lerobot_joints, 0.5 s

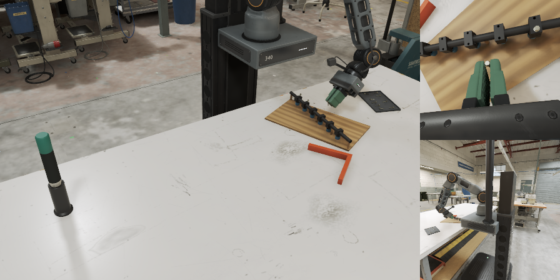R joints -17 53 103 -57 57 -17, 487 -4 65, 2 -72 -69, -98 11 -14, 6. Torso joints 525. Base. Camera 1317 -970 732, -71 41 -57, 50 86 -1
{"j1.pos": -17.4, "j2.pos": 53.3, "j3.pos": 102.6, "j4.pos": -56.9, "j5.pos": 56.5, "j6.pos": -16.8, "grip.pos": 6, "t1.pos": 525.2, "forward.pos": 0.0, "left.pos": 0.0, "turn_left.pos": 0.0}

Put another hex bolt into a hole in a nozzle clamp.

{"j1.pos": -16.6, "j2.pos": 56.6, "j3.pos": 99.1, "j4.pos": -53.3, "j5.pos": 66.5, "j6.pos": -24.2, "grip.pos": 0, "t1.pos": 525.3, "forward.pos": 0.0, "left.pos": 0.0, "turn_left.pos": 0.0}
